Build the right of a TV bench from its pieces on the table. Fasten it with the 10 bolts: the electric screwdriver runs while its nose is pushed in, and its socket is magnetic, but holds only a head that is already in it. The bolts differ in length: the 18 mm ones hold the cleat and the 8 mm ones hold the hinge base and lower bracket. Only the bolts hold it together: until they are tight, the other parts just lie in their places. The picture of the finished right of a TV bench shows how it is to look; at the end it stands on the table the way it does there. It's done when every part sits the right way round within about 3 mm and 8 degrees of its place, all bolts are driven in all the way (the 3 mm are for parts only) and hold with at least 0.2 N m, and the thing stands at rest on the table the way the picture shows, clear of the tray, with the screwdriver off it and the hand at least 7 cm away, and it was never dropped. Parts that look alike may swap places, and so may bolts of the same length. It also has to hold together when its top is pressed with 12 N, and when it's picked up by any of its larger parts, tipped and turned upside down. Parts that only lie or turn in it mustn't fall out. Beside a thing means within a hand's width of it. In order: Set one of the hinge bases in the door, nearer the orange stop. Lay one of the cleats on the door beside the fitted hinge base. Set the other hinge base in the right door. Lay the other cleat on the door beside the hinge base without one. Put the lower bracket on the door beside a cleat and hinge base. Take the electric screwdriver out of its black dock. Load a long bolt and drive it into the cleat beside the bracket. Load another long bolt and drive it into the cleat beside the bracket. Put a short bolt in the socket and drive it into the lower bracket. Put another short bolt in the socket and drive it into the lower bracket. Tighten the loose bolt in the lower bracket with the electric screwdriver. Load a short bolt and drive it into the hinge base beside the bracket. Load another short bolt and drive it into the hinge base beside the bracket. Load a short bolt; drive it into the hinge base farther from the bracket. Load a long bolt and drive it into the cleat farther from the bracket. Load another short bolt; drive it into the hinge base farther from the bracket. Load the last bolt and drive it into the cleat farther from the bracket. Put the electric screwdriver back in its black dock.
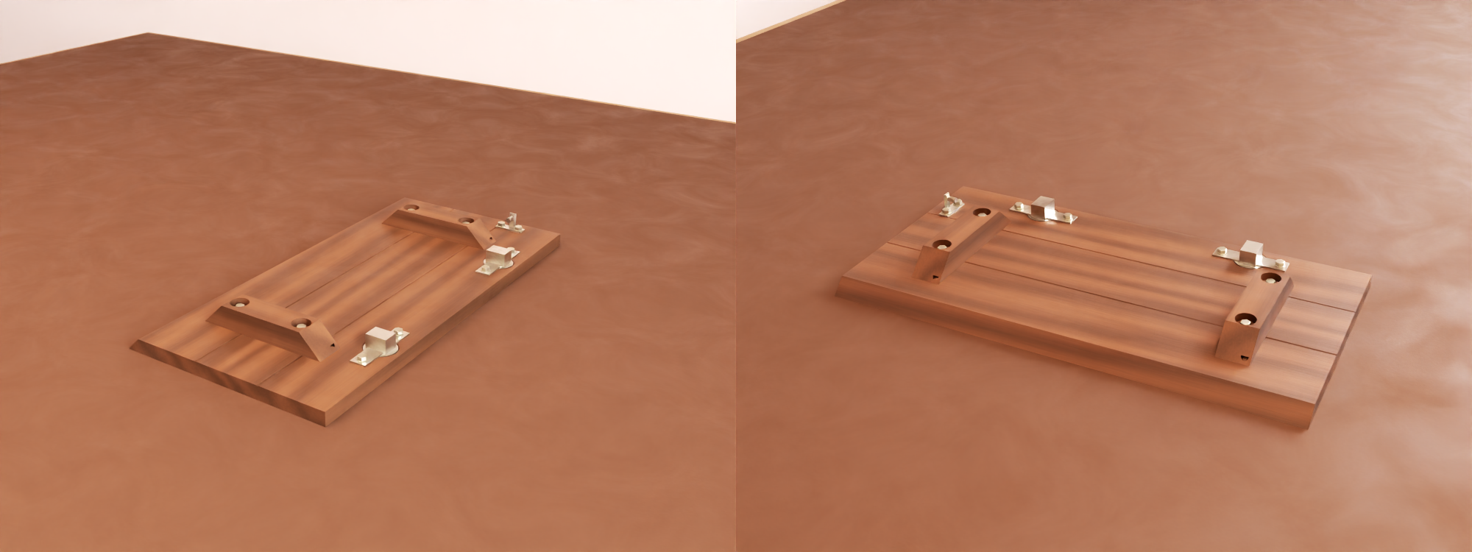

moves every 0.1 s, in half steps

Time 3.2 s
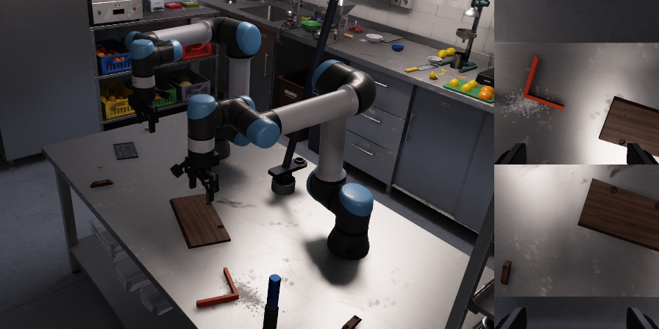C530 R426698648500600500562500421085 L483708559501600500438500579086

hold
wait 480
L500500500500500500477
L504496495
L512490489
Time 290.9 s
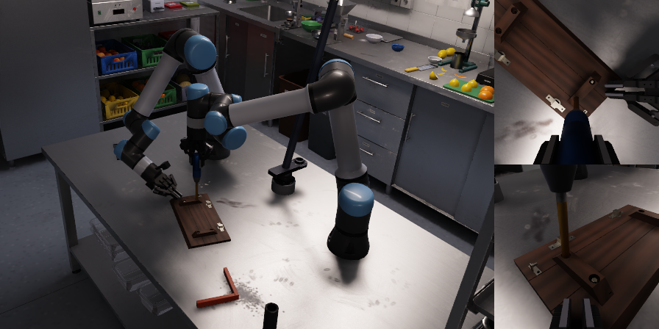C530 R452778661579552468463500407010 L471737657500600500411500546033

L500510500
hold
hold
hold
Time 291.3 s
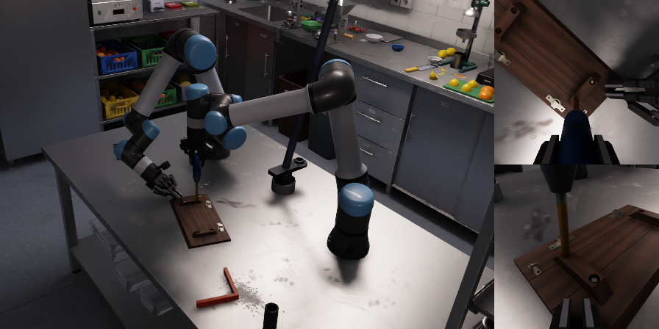C530 R452778661579552468463500407010 L471737657500600500411500546033

hold
hold
hold
L500510500
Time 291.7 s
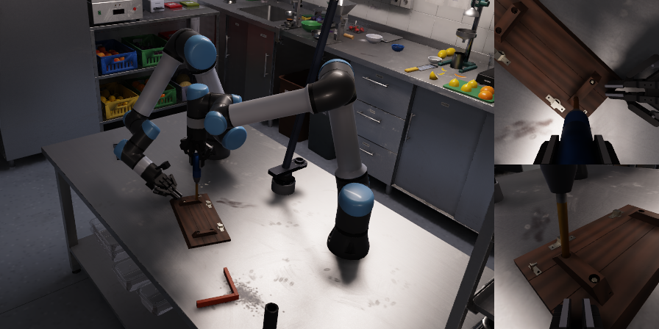C530 R452778661579552468463500407010 L471737657500600500411500546033

hold
hold
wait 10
L500506500
L500500500
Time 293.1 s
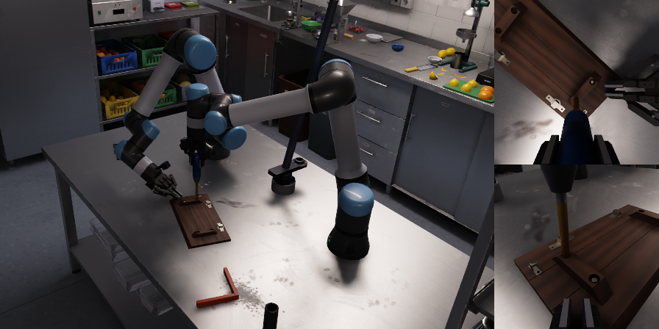C530 R452778661579552468463500407010 L471737657500600500411500546033

L499494502
L499490502
L500486500
L498476499
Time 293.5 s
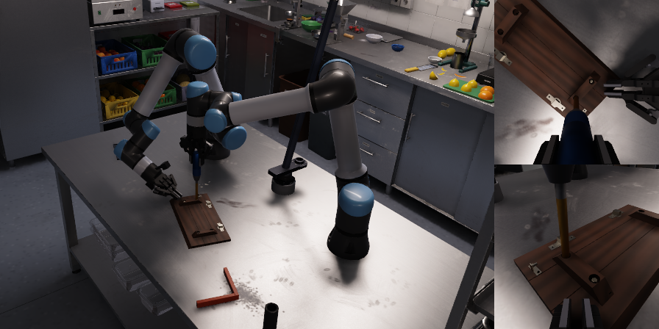C530 R452778661579552468463500407010 L471735657500600500411500546033

L500474497
L498476496
L497482497
L498490499
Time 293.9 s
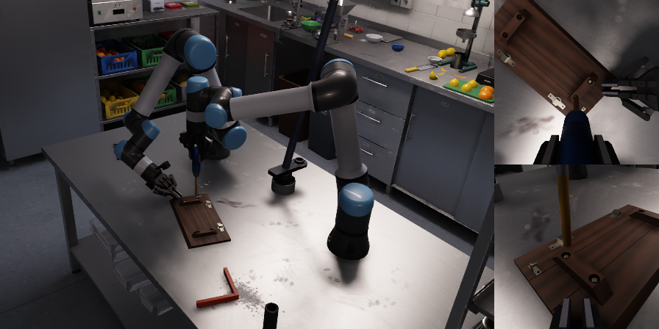C530 R452778661579552468463500407010 L470731657499600500411500546033

hold
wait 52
R502504501
R502492501 L489490501
R499478504 L476480503
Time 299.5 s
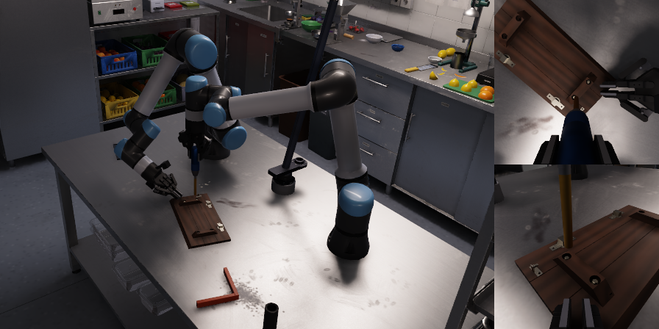C530 R452777661579552468463500407010 L470730657499600500411500546033

R483472523501498508500 L455464506
R465476547503498515500 L440452509499500502500
R451486569503496521500 L445456509
R442496580503494524503 L462470507
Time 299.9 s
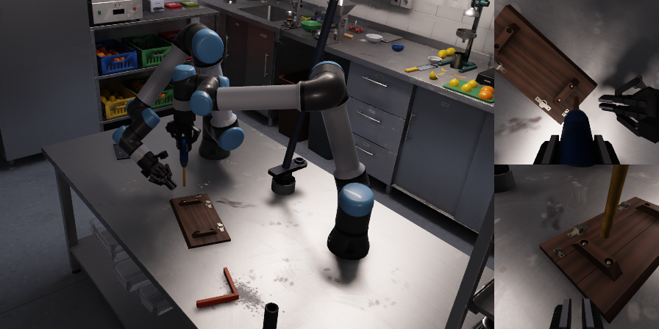C530 R445773670574561470464497407010 L459721658499600499411500546033

R437500586506494526500 L482484503
R436502587506494526495
R437500586506492526500
R437500586508492528500
